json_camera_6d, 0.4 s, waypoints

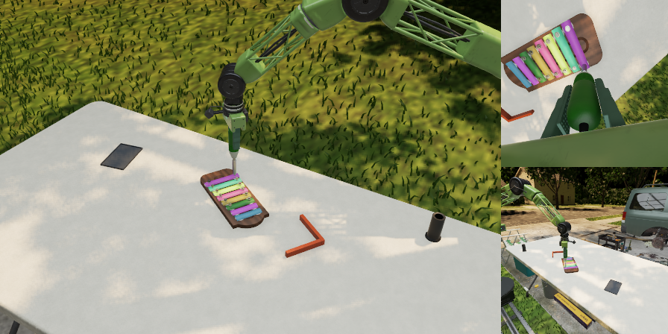R -55 -74 1755, 0 81 59, -32 -56 77, 36. Base. Camera 1123, 1 -81 -59
{"arm": {"position": [-0.055, -0.074, 1.755], "rotation": [-0.948, 0.185, -0.259, -0.319, -0.555, 0.768], "gripper": 0.036}, "base": [0.000, 0.000, 0.000]}

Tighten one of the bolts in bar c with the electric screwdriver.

{"arm": {"position": [-0.056, -0.073, 1.754], "rotation": [-0.999, 0.021, -0.031, -0.037, -0.583, 0.811], "gripper": 0.020}, "base": [0.001, 0.000, 0.000]}
